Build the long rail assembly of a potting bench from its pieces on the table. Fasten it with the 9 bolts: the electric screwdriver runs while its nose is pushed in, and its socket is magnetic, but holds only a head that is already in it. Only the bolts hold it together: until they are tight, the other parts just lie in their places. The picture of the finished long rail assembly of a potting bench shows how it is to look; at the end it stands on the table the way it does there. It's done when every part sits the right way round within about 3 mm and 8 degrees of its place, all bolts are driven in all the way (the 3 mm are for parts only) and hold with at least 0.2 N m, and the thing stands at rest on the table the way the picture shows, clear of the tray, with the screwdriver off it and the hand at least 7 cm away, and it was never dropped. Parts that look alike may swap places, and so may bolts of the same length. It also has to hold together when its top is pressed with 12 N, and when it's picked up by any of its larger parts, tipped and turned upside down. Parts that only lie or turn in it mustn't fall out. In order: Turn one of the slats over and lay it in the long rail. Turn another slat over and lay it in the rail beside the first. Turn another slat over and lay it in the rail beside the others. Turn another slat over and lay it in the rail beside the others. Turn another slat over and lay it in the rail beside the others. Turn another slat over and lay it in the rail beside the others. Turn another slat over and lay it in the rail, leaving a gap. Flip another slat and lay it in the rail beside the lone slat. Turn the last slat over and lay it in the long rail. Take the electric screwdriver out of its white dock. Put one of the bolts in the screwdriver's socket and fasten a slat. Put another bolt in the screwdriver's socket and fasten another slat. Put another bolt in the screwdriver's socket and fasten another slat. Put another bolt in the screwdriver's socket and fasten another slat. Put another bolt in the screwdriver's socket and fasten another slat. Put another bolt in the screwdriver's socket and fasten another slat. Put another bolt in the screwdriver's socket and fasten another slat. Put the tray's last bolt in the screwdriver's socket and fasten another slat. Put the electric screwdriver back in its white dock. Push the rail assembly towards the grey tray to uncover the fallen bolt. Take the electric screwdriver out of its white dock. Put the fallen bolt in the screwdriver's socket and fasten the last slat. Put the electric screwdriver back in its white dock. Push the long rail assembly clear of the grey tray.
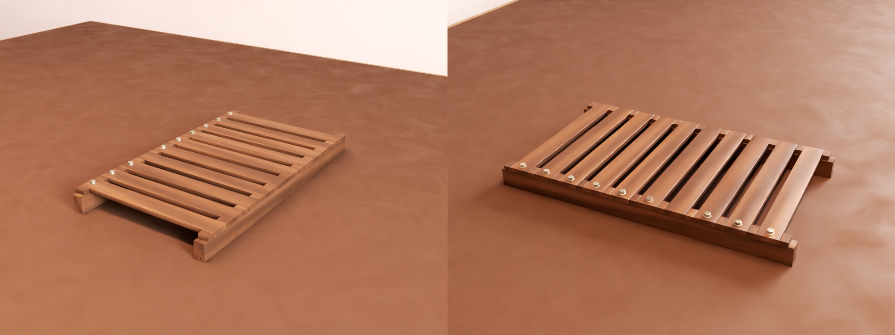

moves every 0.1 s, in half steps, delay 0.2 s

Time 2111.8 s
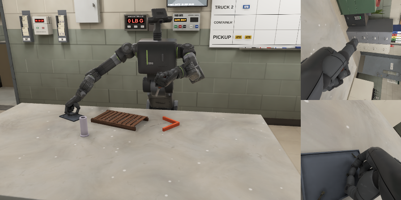C518 R375655648494600502402494481000t518539606i520552607m507545565r490543557l478541552e391608729 L496568559406467495514446583000t568406580i521461570m505468561r489469560l472459571e570590653

R502484500i500497498m500499501
R504478502t500504498i500496498
R516478500497498494500m500500499r499500499l500501499
R535482494495496487500
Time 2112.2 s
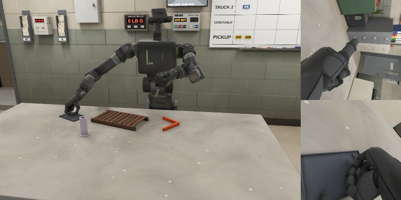C518 R375654648494600502402494481000t518539606i520552608m507545565r490542558l479541553e390607729 L495568559406467495514446583000t568406580i521461570m505468561r489469560l472459571e570590653

R558484485492494479500m500501498r500501498
R579482477489492471500l500500499
R592478475490490465500
R596476473488490464500m500500499
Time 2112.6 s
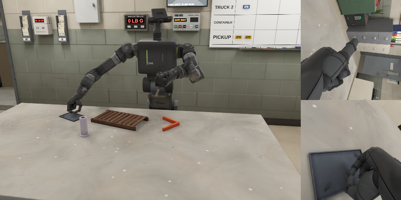C518 R382650646502600499402502478000t517539606i519552608m507545564r490543557l478541552e391608728 L496568559406467495514446583000t568406580i521461570m505468561r489469560l472459571e570590653

R596474473488490464500e516512484
R593478477488490464500
R595476477488490462500
R597478477488490462500
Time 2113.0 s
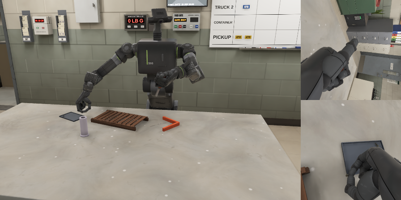C518 R402645640527596492407524471000t517539606i519552608m507545563r490543556l478541551e394611726 L496568559406467495514446583000t568406580i521461570m505468561r489469560l472459571e570590653

R598478475488490464500
R598480475488490464500
R598480473488488464500
R598478471488488462500i501495497
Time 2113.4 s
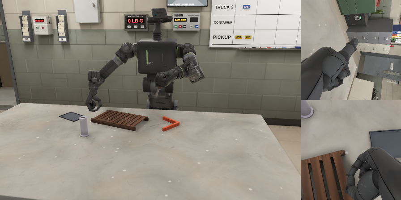C518 R422639635552584487419544461000t517539606i519552608m507545563r490543556l478541551e399615722 L496568559406467495514446583000t568406580i521461570m505468561r489469560l472459571e570590653

R600482473488490462500
R602484474486490464500
R598484473488490464500
R598482473488490464500
